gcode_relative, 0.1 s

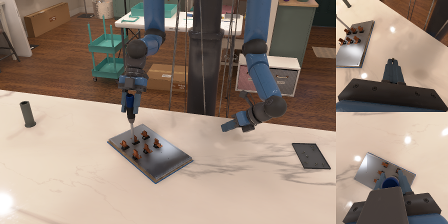R 480 -196 180, 51 0 -86, 0 -100 0, 35. L 367 155 83, -24 -71 -66, -73 59 -36, 3. Camera 1369 166 747, -83 -20 -52, -24 97 0

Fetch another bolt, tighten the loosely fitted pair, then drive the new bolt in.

T1 G91 G1 X0.0 Y0.0 Z0.0 A0.0 B0.0 C0.0 S0.4
T2 G91 G1 X2.4 Y-23.5 Z2.3 A-1.7 B4.0 C5.0 S5.7
